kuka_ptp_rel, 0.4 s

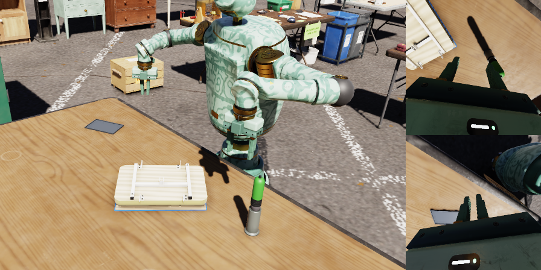R joints 35 73 -35 132 112 -116 29, 350 -332 131, -1 0 -100, -87 50 0, 14. L joints 78 99 -64 119 133 -114 86, 341 479 241, 0 1 -100, -46 89 1, 62. Torso joints 293. Base. Camera 963 1350 849, -43 -77 -47, -89 46 6

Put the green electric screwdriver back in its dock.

R: PTP_REL {A1 -0.03, A2 0.02, A3 0.02, A4 -0.02, A5 -0.02, A6 0.04, A7 -0.05}
L: PTP_REL {A1 -0.22, A2 -0.25, A3 0.32, A4 0.80, A5 0.05, A6 -0.05, A7 1.08}
